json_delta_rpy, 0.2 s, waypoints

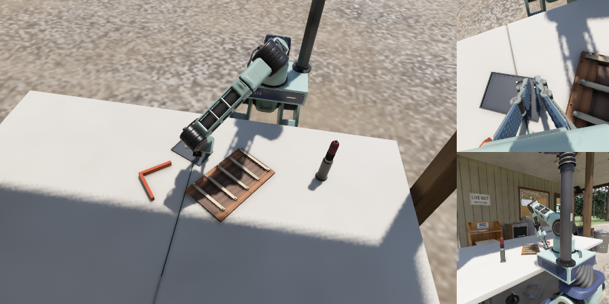R 404 -226 36, -59 3 -80, 3 100 1, 13. Base. Camera 1290 -49 1035, -66 -6 -75, -15 99 5

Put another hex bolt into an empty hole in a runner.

{"arm": {"position": {"x": 0.0, "y": -0.6, "z": -2.0}}, "base": {"forward": 0.0, "left": -0.1, "turn_left": 0.0}}
